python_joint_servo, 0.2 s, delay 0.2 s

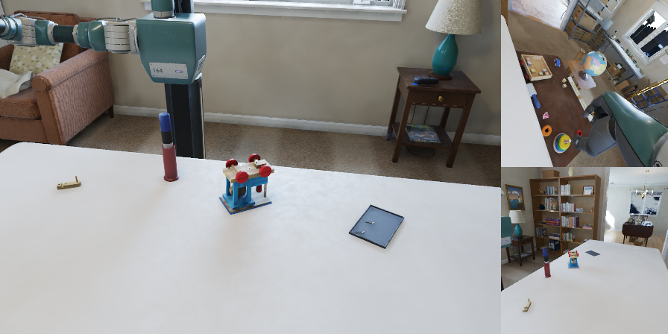R joints 98 88 -79 103 58 -95 64, 455 -530 254, -1 -3 -100, 56 -83 2, 23, tips 15 21 124, 15 73 125, 6 43 74, -10 40 66, -22 39 60. Torso joints 596. Base. Camera 1406 495 662, -85 -12 -51, -15 99 1
arm.servo_j([1.718, 1.539, -1.381, 1.801, 1.017, -1.663, 1.109])
arm.gripper.move(0.023)
arm.move_thumb(0.015, 0.021, 0.124)
arm.move_index(0.015, 0.073, 0.125)
arm.move_middle(0.006, 0.043, 0.074)
arm.move_ring(-0.010, 0.040, 0.066)
arm.move_little(-0.022, 0.039, 0.060)
torso.move(0.596)
base.move(0.000, 0.000, 0.000)

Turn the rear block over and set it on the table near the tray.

arm.servo_j([1.682, 1.517, -1.393, 1.880, 1.014, -1.649, 1.074])
arm.gripper.move(0.006)
arm.move_thumb(0.016, 0.033, 0.122)
arm.move_index(0.016, 0.062, 0.123)
arm.move_middle(0.006, 0.043, 0.071)
arm.move_ring(-0.010, 0.040, 0.063)
arm.move_little(-0.020, 0.039, 0.056)
